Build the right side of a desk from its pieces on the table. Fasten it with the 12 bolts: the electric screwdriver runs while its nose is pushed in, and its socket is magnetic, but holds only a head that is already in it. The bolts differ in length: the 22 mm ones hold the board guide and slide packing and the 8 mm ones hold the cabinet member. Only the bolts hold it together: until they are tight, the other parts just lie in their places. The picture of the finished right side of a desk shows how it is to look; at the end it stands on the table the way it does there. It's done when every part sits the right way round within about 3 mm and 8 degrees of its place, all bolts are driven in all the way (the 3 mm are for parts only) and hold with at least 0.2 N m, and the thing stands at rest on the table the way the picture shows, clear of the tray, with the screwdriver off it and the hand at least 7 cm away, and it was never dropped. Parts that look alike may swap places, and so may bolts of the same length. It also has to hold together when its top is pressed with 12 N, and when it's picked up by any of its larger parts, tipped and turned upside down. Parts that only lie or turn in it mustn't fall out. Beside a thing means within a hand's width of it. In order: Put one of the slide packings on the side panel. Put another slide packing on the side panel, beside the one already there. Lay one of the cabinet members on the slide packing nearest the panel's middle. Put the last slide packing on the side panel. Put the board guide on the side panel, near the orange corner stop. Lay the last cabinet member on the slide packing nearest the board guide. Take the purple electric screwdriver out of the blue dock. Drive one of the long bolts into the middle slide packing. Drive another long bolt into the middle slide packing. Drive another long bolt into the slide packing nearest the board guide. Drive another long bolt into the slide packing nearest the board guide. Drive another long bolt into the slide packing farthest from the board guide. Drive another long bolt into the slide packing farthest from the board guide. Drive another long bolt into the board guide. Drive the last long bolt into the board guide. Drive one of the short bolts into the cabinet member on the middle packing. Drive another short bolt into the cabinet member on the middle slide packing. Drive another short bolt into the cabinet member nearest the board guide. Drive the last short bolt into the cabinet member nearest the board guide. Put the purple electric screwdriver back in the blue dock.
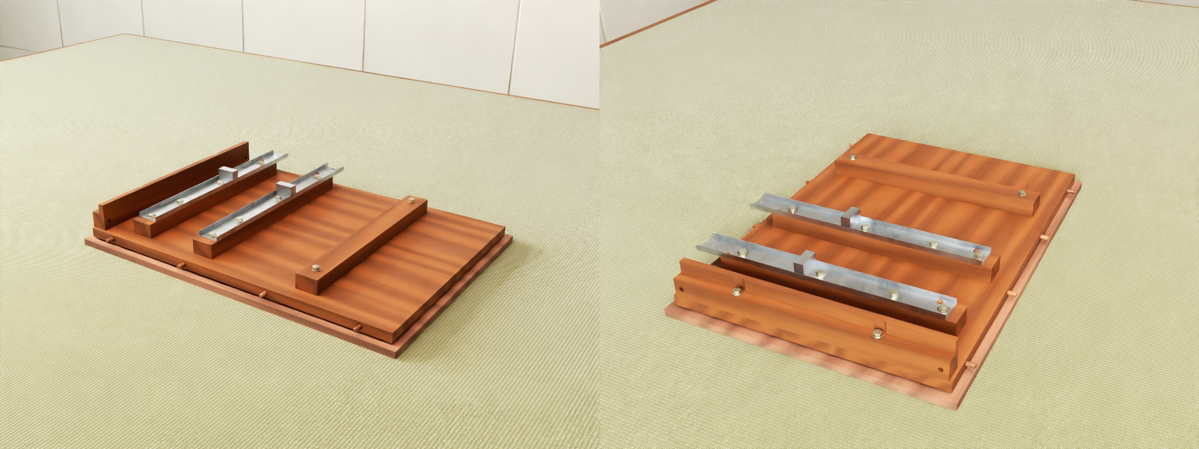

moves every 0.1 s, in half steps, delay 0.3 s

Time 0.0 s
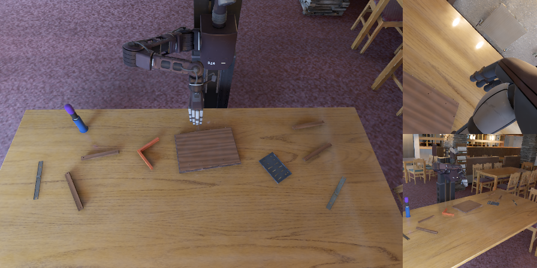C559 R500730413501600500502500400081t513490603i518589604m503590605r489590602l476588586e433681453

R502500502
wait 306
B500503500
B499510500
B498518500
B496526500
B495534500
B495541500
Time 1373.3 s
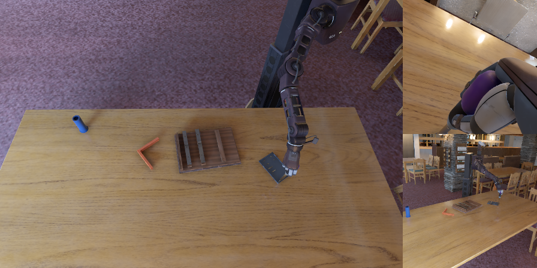C559 R603761359518598496470501405022t513520604i519553605m505556605r491536547l482535543e599698449

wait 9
Rt500519495
hold
hold
hold
hold
hold
hold
hold
hold
R500496500
hold
R502494502
R500492502
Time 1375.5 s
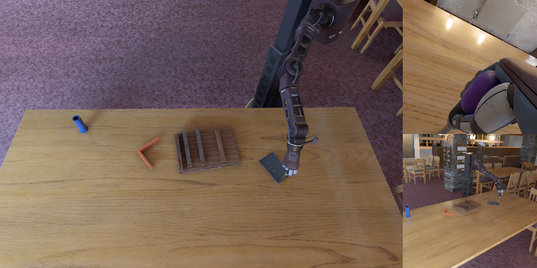C559 R603761359518598496470501405022t513520605i519553605m505556605r491536547l482535543e599698448

R500488502
R498488504496500500500
R496486506494500498500
R494486508492500498500
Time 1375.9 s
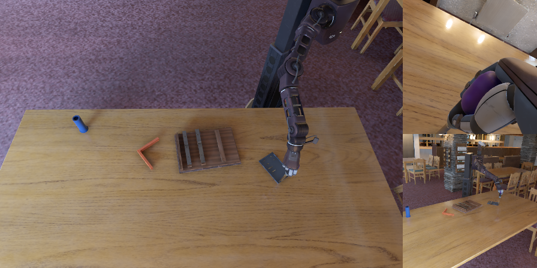C559 R603760358518598495470501405022t513521605i519554605m505557605r491536547l482535543e599697449

R492486506492500498500
R494488504494500498500
R494492504494500498500t501518494
R498494504
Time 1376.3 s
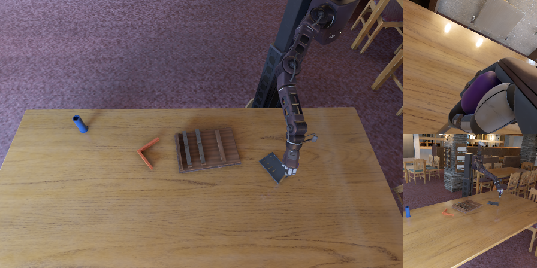C559 R602758359519598491470497405022t512521605i519554605m505557605r491536547l482535543e595696450

hold
hold
hold
Rt502518495
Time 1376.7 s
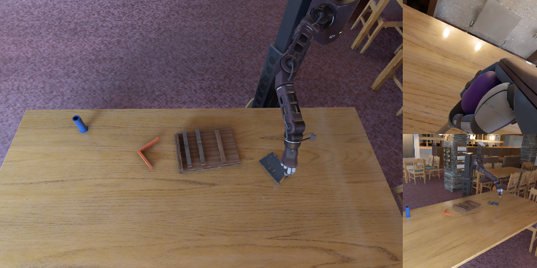C559 R601758359520597489470495405022t512521604i519554605m505557605r491536547l482535543e594696451

hold
hold
Rt501518495i499495498
hold
hold
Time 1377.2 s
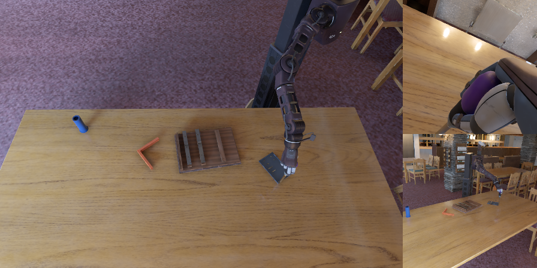C559 R601758359520597489470495405022t513521604i519554605m505557605r491536547l482535543e594696451

hold
hold
hold
hold
Rt500518495
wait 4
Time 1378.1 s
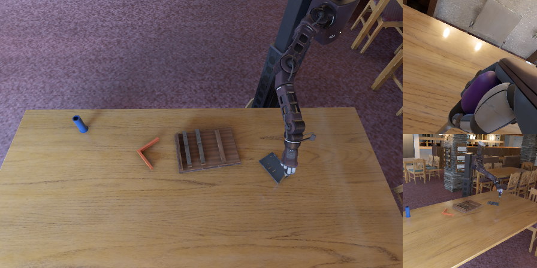C559 R601758359520597489470495405022t513521605i519554605m505557605r491536547l482535543e594696451

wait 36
Ri499495499
hold
hold
hold
hold
hold
hold
hold
hold
hold
hold
hold
hold
hold
hold
hold
hold
hold
hold
hold
hold
hold
hold
hold
Ri500495499
hold
hold
hold
hold
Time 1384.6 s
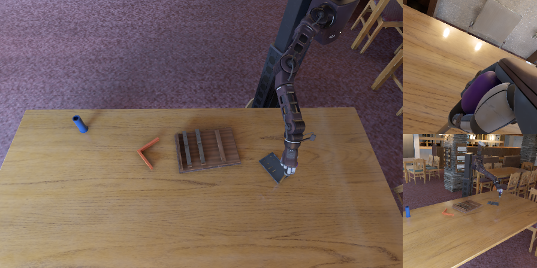C559 R601758359520597489470495405022t513521605i519554605m505557605r491536547l482535543e594696451

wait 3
R504496508498496502500
R510496512496492506500
R516496518494486510500
R520496524492482512500
R524498532488478514500
R527500538484474516500
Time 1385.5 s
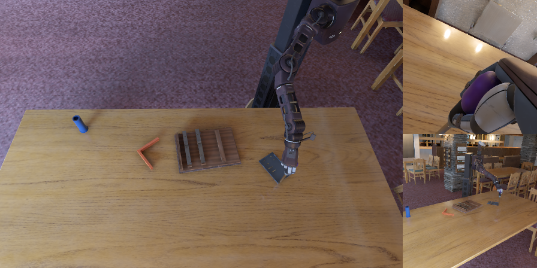C559 R602758360518598488473493404022t513521605i519554605m505557605r491536547l482535543e592695452

R531500540484474518500
R529502540484474518500
R531504538486474520500
R527506538486472520500
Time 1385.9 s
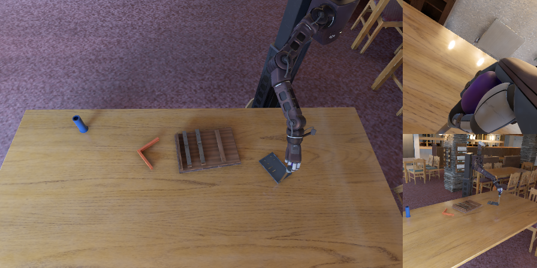C559 R606758365510598481489483402022t513521605i519554605m505557605r491536547l482535543e585693457

R525506534488470522500
R520508532490468522500
R516508528492466522500
R518510526494466524500
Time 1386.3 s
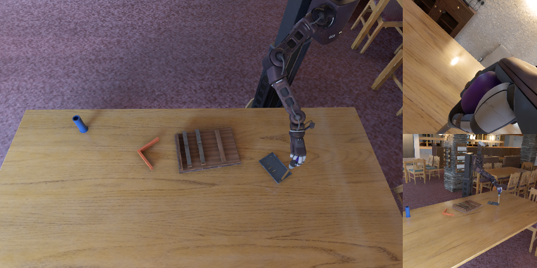C559 R612759372500596472513472405022t513521605i519554605m505557605r491536547l482535543e581693461

R518510524496468524500
R518512524496468526500
R516514524496468526500
R516516524496468528500
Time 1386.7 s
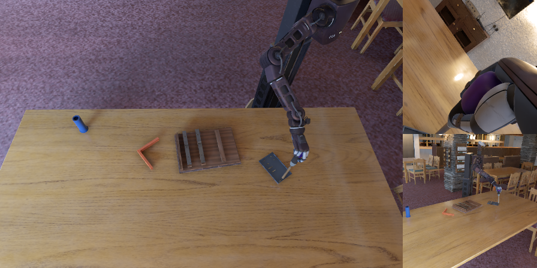C559 R615761376493594468535472411022t513521605i519554605m505557605r491536547l482535543e580693462

R516514524496470528500i499495498
R518514524496470530500
R516514524498472530500
R516516522500472530500e508496492
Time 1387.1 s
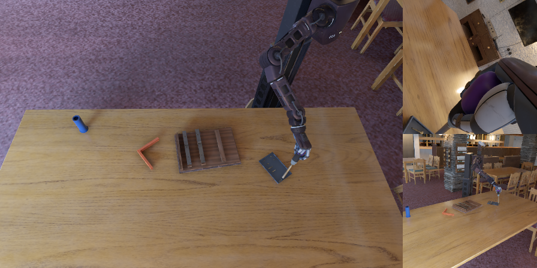C559 R618765380483591463558478421022t513521605i519554605m505557605r491536547l482535543e580693462

R514516522500472532500
R514516522500472532500
R514518522500474532500
R514520520501476534500
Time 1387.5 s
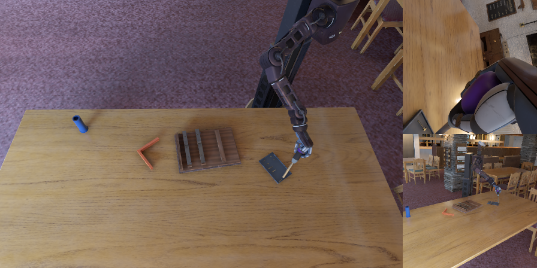C559 R620768384473586457575491435022t513521605i519554605m505557605r491536547l482535543e581692461

R512520520501476534500t499518495
R516520518503478536500
R512520518503478536500
R512522518503480536500m500489496
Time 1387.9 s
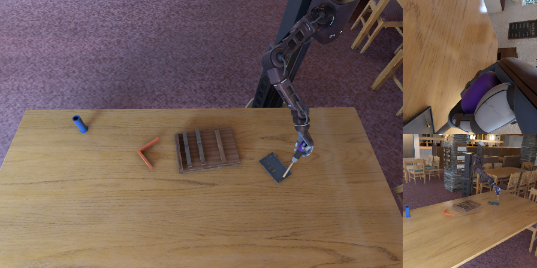C559 R622772388462579452585510449021t513522605i519554605m505557605r491536547l482535543e583693459

R510522518503480536500e524502480
R512520516505482536500
R510516514504484532500
R510514512502488528500
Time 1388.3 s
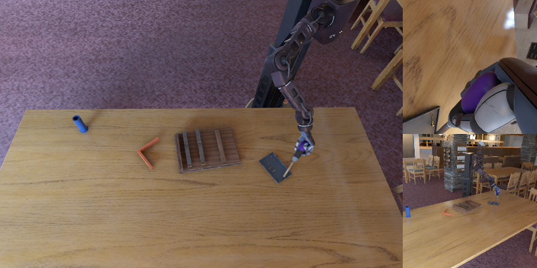C559 R624777391450568446587534464021t513522605i519554605m505557605r491536547l482535543e587695456

R508510510502492520500
R504506508500494512500
hold
hold
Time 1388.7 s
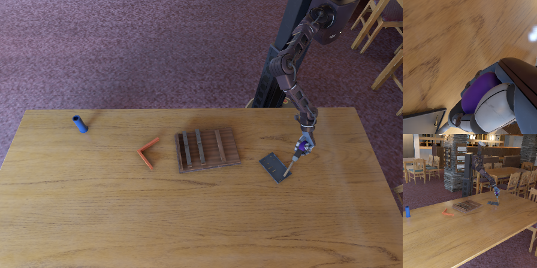C559 R626780393444560443582550471021t513522605i519554605m505557605r491536547l482535543e592696453

hold
hold
hold
hold
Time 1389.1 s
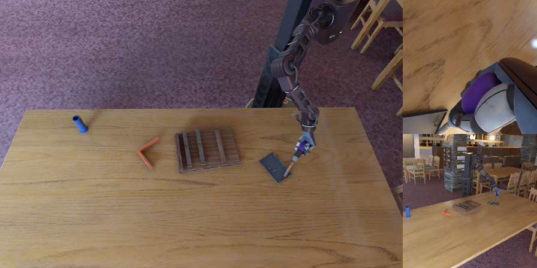C559 R626781393443558442581552473021t513522605i519554605m505557605r491536547l482535543e592696452

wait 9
Ri499495499m500489495
hold
hold
hold
Rt500517495
hold
hold
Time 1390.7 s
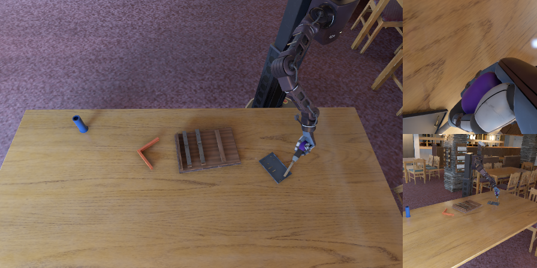C559 R626781393443558442581552473022t513522605i519554605m506558605r491536547l482535543e592696452

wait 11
Rt501517495
hold
hold
hold
hold
hold
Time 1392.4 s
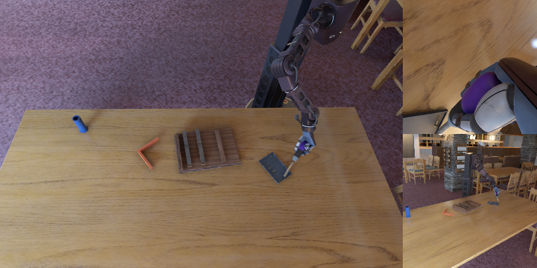C559 R626781393443558442581552473022t514522605i519555605m506557604r491536547l482535543e592696452

Rt500517495
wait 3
Rm499489496
hold
hold
Rt499517495
hold
hold
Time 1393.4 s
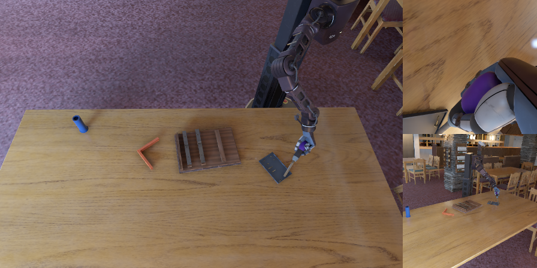C559 R626781393443558442581552473021t514522605i519555605m505557605r491536547l482535543e592696452

hold
Ri500495499
hold
hold
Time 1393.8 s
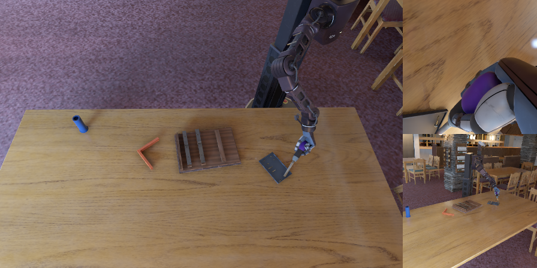C559 R626781393443558442581552473022t513522605i519555605m505558605r491536547l482535543e592696452

Ri499495498
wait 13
R500498502
R498500502500500502500
R496502502
R496504500500502502500
R496508500498502502500
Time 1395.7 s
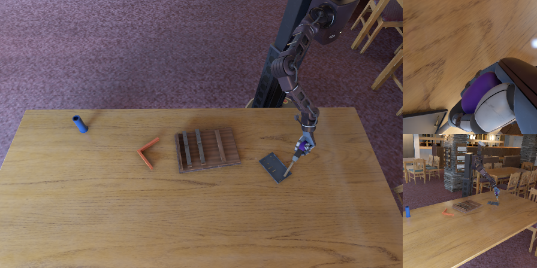C559 R625781393443558442581553473021t513522605i519554605m505558605r491536547l482535543e592696452

R498508498
R498506498
R500502496
R498500496
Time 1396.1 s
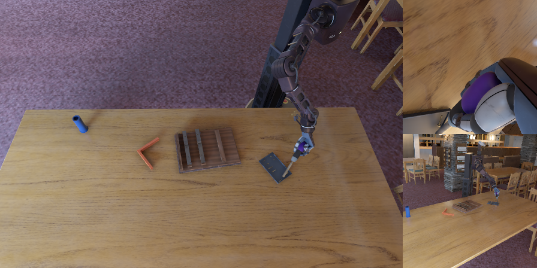C559 R624783393442557442580554472021t513522605i519554605m505558605r491536547l482535543e593697452

R498498494
R496498496
R498498498
R496498500
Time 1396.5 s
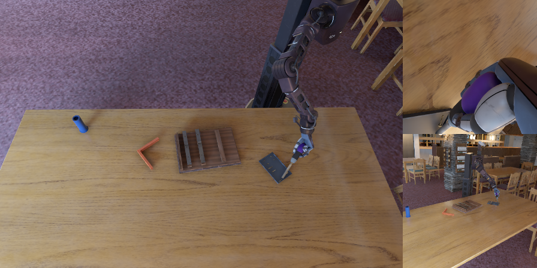C559 R624783391442557442580554472021t513522605i519554605m505558605r491536547l482535543e593697452

R496498500
R496498500
R496498498
R496498498
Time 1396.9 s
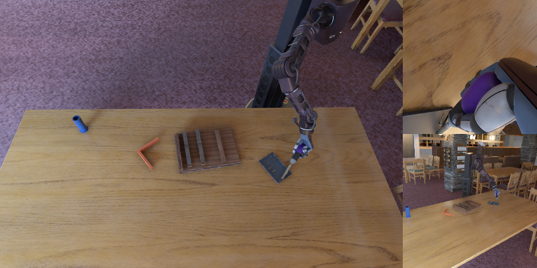C559 R623783391442557442580554472021t513522605i519554605m505558605r491536547l482535543e593697452

hold
R498498500
R498498500
hold
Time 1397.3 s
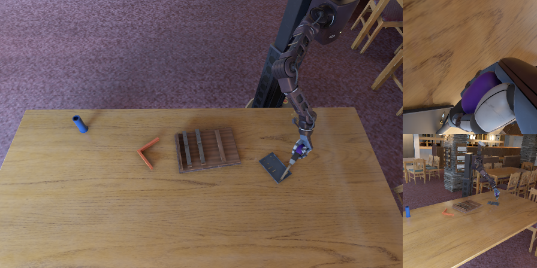C559 R622783390442557442580553472021t513522605i519554605m505558605r491536547l482535543e593697452

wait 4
Ri500496499
hold
R498500498
hold
R496500498500498502500
R490508504498490508500
R488516510496484516500
R492528512492486524500
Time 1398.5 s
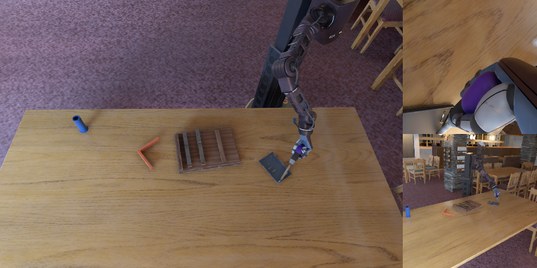C559 R622783390442557442580554473021t513522605i520554605m505558605r491536547l482535543e593697452

R504532506488496526500
R516528496492506524500
R522510484502514518500
R514488480514512508500
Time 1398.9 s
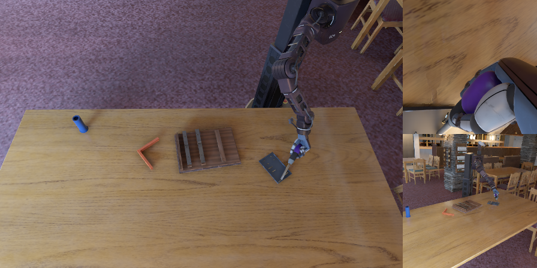C559 R621788392440546435574563476021t514522605i520554605m505557604r491536547l482535543e595701451

R502472482524506500500
R488466490528494498500
R480472498524484500500
R478490508514478508500
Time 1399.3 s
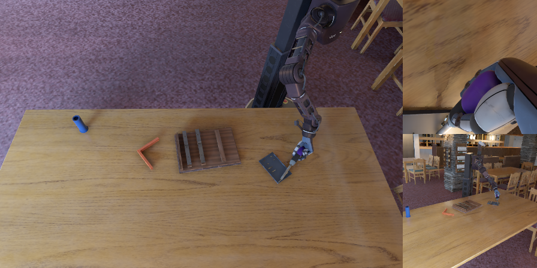C559 R624787390433546442568569476021t514522605i520554605m505557604r491536547l482535543e602701448

R480508516502476516500
R490522512494484522500
R502532508488494526500
R516526496492506524500e558526479
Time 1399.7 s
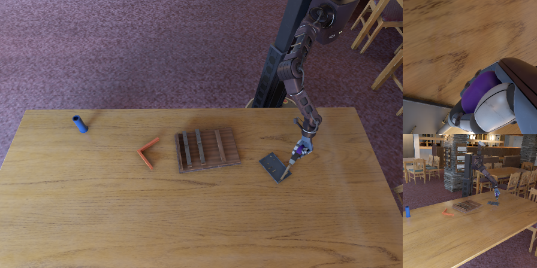C559 R621785391438549439567574492021t514522605i520554605m505557604r491536547l482535543e598697449

R522510486502514518500
R516486480514514508500
R504472482524506500500
R490466488528494498500
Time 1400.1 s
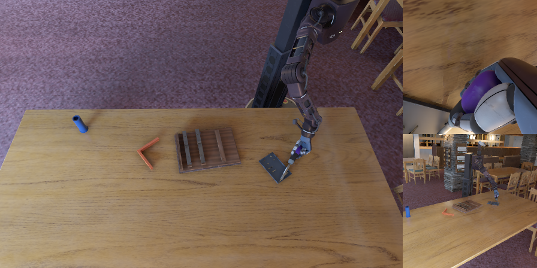C559 R623789391431538438555583489021t514522605i520554605m505557604r491536547l482535543e607701446

R480472498524482500500
R476490508514476508500e468494510
R480510514502476516500
R490524514494484522500
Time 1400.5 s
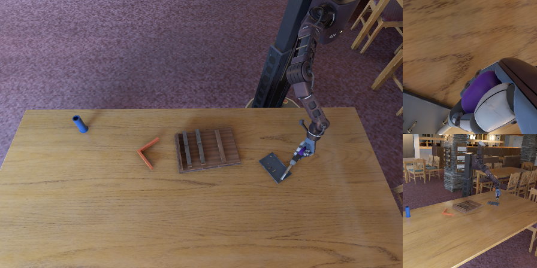C559 R622784390432547444555584503021t514522605i520554605m506557604r491536547l482535543e606696445

R502530508488494526500t498517494
R516524496492506524500
R524510484502514518500
R516486480516512508500t498517495i499496499
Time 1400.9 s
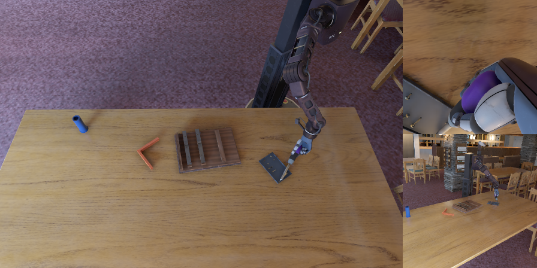C559 R621788392432535435541591507021t514522604i520554605m505557604r491536547l482535543e607700445

R504472482524506500500
R490466490526494496500
R478472500524482498500
R478490508514476508500
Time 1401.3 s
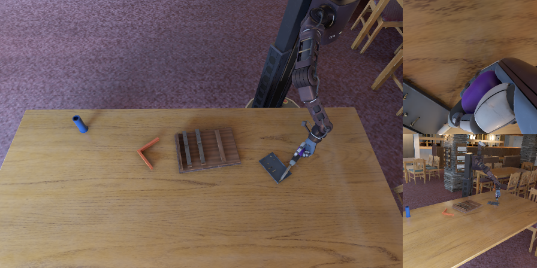C559 R623787390426537443537592512021t514522604i519554605m505557604r491536547l482535543e614701443

R480506514504474516500
R492524514494482524500
R504530506488494526500
R518524494492506524500e556544497
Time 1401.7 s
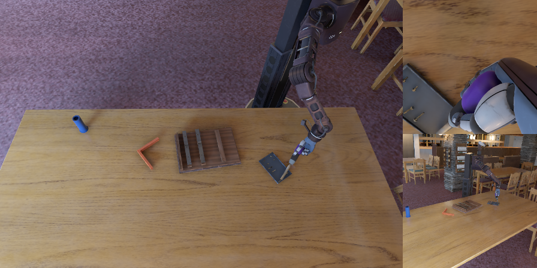C559 R620785391433539437529592526021t514522604i519554605m505557604r491536547l482535543e611699444

R522508486502512518500
R516488482514512508500t497517495
R506472482524506500500
R490468490526494496500
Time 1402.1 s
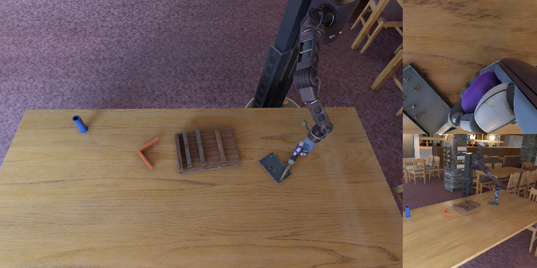C559 R622788391427527438517596523021t514522604i519554605m505557604r491536547l482535543e619705443

R480472498524482498500
R474492508514474508500
R480508514504474516500
R494524512494484522500
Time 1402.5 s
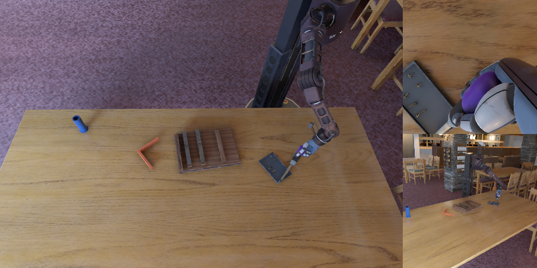C559 R622784390428537442516591537021t513522604i519554605m506557604r491536547l482535543e619703442

R506532506488494526500
R516526494492504524500
R522510484502512518500
R516486480516512506500
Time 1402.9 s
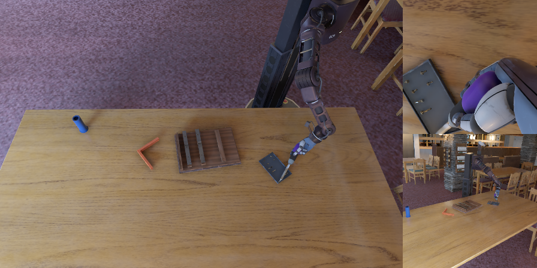C559 R620787392430527434500593537021t514522604i519554605m506557604r491536547l482535543e621706443

R506472482524506498500
R488466490528492496500e490472490
R478472498524482498500
R482482502516484500500
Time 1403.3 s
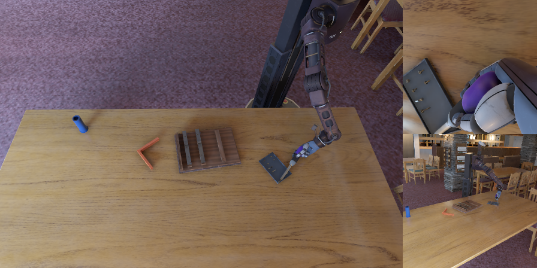C559 R623785389424528441497589546021t513522604i519554605m506558604r491536547l482535543e630709443

R490494500
hold
Rt499517495
hold
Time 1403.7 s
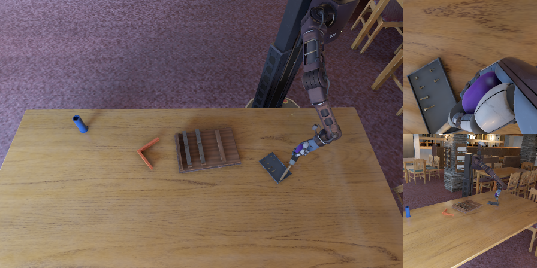C559 R621782390429534438493584554021t513522604i519554605m506558604r491536547l482535543e626705442

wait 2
R498498500
R500496504
R502492506
R504490510
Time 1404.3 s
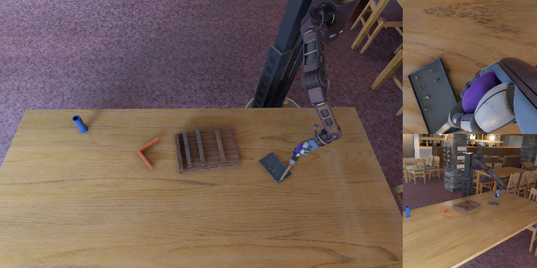C559 R621782390429534438493584554021t513522604i519554605m506558604r491536547l482535543e626705442

R508486514500498500500
R512482514
R512480512500498498500t501516495
R514482504t502516495
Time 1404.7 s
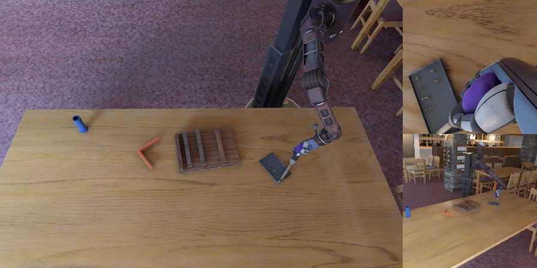C559 R621781391429534438493584554021t512523604i519554605m506558605r491536547l482535543e625703441

R514484498
R514488492
R510490494
R506494496
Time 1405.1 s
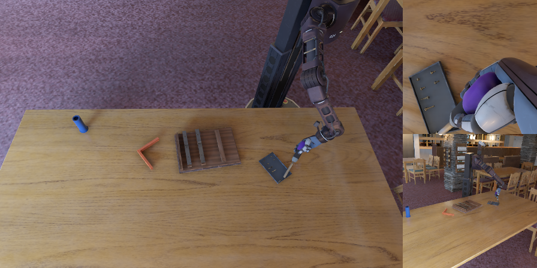C559 R624778392430534437493584554021t512523604i519554605m506558605r491536547l482535543e624701441

Rt502516495
Rm499488495
hold
hold
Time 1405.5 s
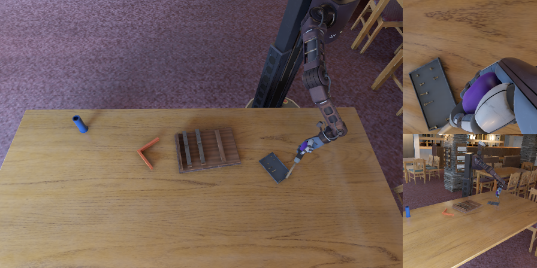C559 R625777390430534437493584554021t512523604i519554605m506558605r491536547l482535543e625701441

hold
hold
hold
hold
